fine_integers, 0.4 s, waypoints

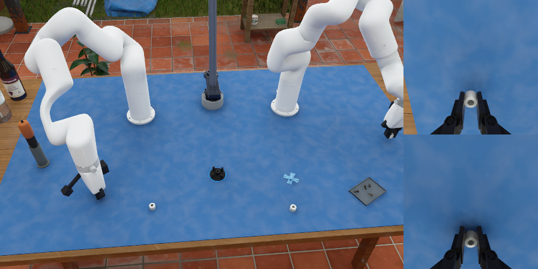R 485 -464 28, 0 0 -100, -83 -56 0, 20. L 300 707 50, 0 0 -100, 7 -100 0, 19. Camera 1238 -154 1045, -70 6 -71, 8 100 0
48463,-46360,2781,-27744,14662,0,1966,29978,70733,4953,-31386,-1112,1,1929

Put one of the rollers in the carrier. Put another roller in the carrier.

48452,-46370,2809,-27751,14662,-3,33,31114,64059,8757,-32059,502,53,0
